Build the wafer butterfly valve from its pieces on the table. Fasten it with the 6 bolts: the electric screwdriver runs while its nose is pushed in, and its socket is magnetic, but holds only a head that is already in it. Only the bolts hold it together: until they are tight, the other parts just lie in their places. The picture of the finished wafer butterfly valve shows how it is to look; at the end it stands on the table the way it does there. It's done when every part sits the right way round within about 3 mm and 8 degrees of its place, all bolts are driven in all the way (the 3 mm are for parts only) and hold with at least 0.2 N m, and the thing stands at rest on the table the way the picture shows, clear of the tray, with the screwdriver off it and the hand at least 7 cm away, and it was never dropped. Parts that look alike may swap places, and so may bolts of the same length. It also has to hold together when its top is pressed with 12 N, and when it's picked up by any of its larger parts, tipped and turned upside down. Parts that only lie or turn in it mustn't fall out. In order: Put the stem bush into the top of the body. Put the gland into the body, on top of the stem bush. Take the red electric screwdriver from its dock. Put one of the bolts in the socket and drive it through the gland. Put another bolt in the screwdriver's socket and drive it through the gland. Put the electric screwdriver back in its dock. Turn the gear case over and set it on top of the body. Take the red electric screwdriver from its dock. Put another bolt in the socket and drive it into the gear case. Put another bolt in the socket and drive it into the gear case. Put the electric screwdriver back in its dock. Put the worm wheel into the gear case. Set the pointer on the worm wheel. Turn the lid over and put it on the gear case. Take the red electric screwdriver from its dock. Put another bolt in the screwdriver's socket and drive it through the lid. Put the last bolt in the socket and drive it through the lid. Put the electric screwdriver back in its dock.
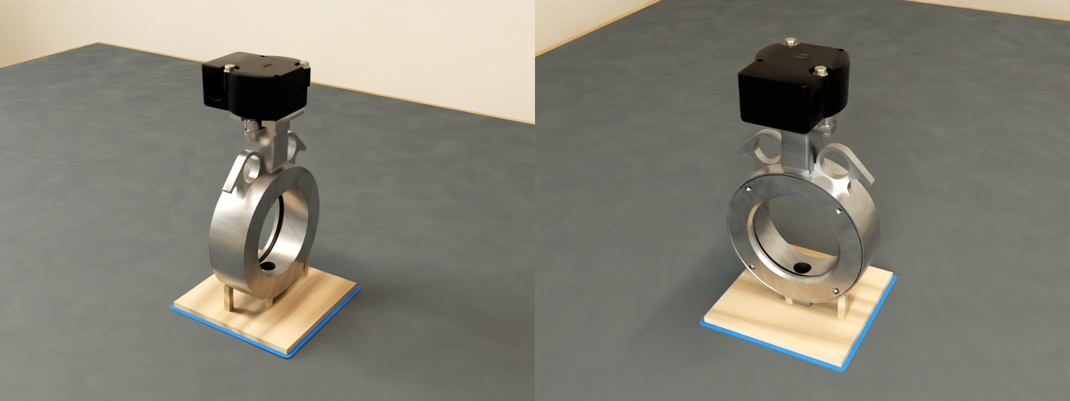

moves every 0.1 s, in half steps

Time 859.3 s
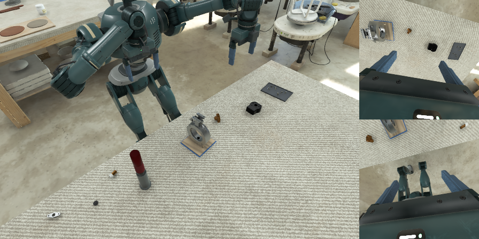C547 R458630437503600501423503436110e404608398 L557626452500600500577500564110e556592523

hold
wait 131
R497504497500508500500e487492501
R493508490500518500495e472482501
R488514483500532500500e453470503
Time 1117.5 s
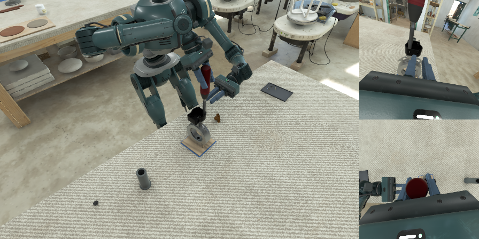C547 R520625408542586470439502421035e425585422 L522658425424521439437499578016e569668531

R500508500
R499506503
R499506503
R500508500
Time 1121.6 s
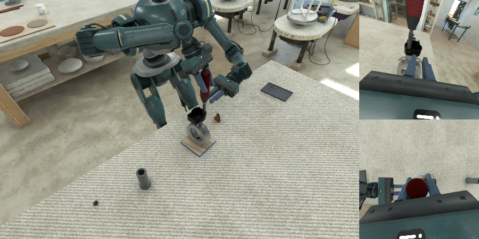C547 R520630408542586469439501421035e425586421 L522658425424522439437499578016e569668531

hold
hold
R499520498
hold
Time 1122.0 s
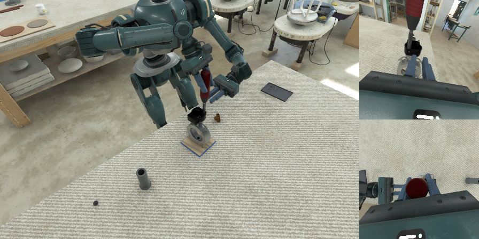C547 R520630408542586470439502421035e425586421 L522658425424522439437499578016e569668531

R500520500
L501502497
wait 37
L502502499
R500516500 L506500504
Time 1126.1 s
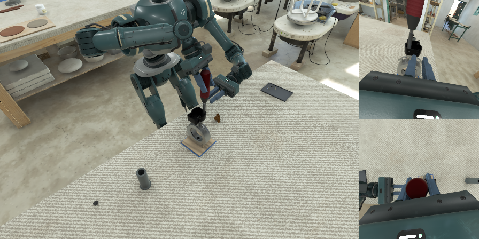C547 R520630408542586469439502421035e425586421 L522658425424522439437499578016e569668531

R500508500 L513498510
R500496500 L525500517508498503500
R500484500 L537502525518494507500
R500474500 L547508532532488512500e525492531
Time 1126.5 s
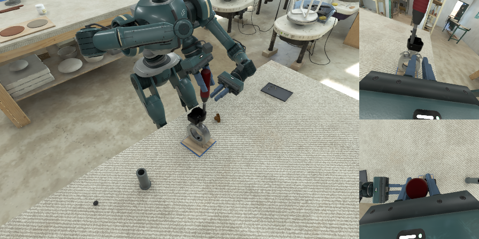C547 R520628408541586470439502421035e425586421 L529658430425525439435488575016e573667535

R499458503 L550516535544484515500
R501458506 L551522536552484519500
R506462508 L551522536556482519503
R512464521 L551522536556480519500
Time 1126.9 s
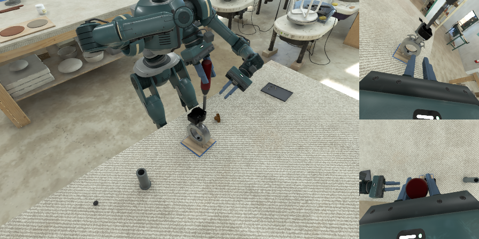C547 R521619409541586471439502421035e426582423 L541663437429540441430453553019e580663542

R518460536 L551520536554476518496
R522460549 L552522538553474516500
R524464555e528468518 L552522538551472517500
R520470546 L551522536551470517500
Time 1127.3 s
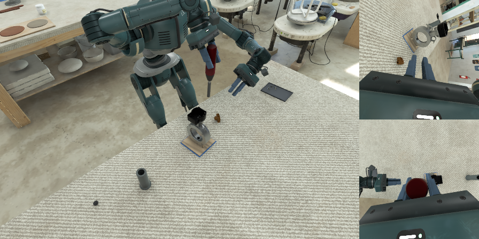C547 R526611420541586471439502421035e432576426 L552668445435553446431429514015e586657548

R513478529 L551522536550468515500
R506488513 L551522536550466513500
L552522538550464513500
L554522537547462512500
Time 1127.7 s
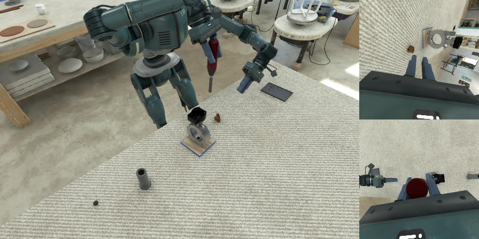C547 R527609422541586471439502421035e434574427 L564673454442567452441426468015e590651554

L554522537544460511503
L554522537544460511500
L556522537546458510496
L554522537543456507500
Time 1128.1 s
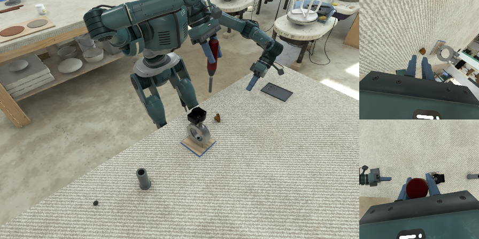C547 R527609422541586471439502421035e434574427 L577678462451578460464440428014e593647558

L554520537540454506500
L553520540539452504500
L552520538537450503500
L554520537537450503500
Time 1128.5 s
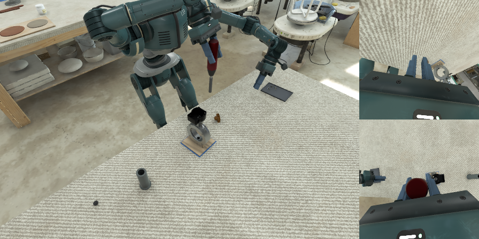C547 R527609422541586471439502421035e434574427 L589683471462587468497464407014e594643562

L554522537537450503500
L554522537533448501500
L554520537530446498500
L555520539529446496500
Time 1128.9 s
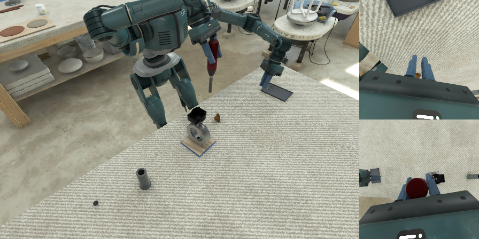C547 R527609422541586471439502421035e434574427 L601687480473593477536488408014e595640564

L553518540527446497503
L552520538526444495500
L552520538524444494496
L555518539521444493500
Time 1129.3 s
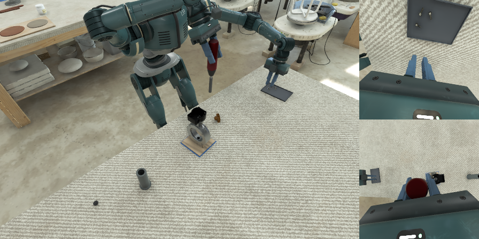C547 R527609422541586471439502421035e434574427 L613692489485598486572501430012e596638566

L556516538520442491500
L554518537519442489500
L549520537518446487500
L541526532515454489500
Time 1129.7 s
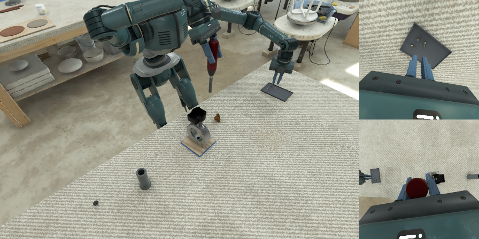C547 R527609422541586471439502421035e434574427 L625696497497600496594502467012e596638567

L530532524510466493500
L518530512505482496500
L507524501501494497500
L501512497
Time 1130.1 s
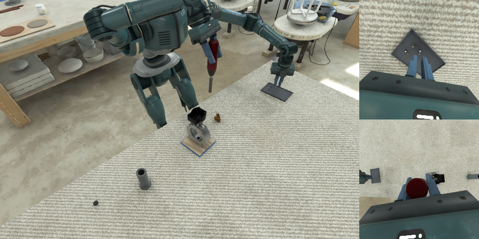C547 R527609422541586471439502421035e434574427 L628702499500600499598500479012e595639566

L499504498
L500500500
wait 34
L500502500
L500508500
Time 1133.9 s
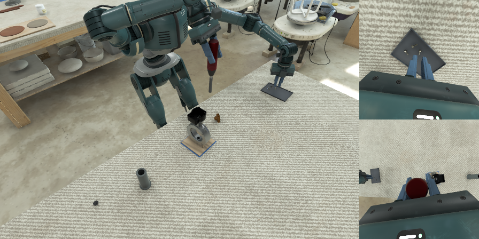C547 R527609422541586471439502421035e434574427 L628702499500600499598500479012e595640566

L500518500
L500524500
L497526499
L497524499
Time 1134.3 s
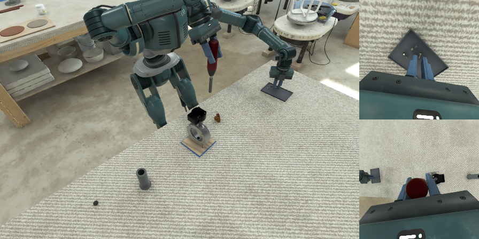C547 R527609422541586471439502421035e434574427 L628708499500600499598500479012e595641565

L500518500
L500510500
L500506500
hold
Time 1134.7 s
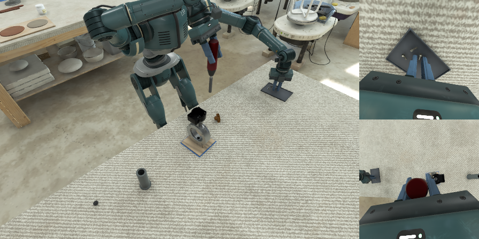C547 R527609422541586471439502421035e434574427 L628710499500600499598500479012e594643565

hold
L500500500501500502496
hold
L500500500500500500497
hold
